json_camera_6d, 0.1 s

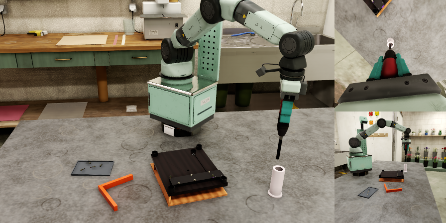R 363 14 998, 0 91 41, 27 -39 88, 34. Camera 712, 0 -92 -40
{"arm": {"position": [0.363, 0.014, 0.998], "rotation": [-0.962, -0.114, 0.248, 0.273, -0.394, 0.878], "gripper": 0.034}}

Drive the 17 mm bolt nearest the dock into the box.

{"arm": {"position": [0.321, 0.013, 1.000], "rotation": [-0.883, -0.192, 0.427, 0.469, -0.363, 0.806], "gripper": 0.000}}
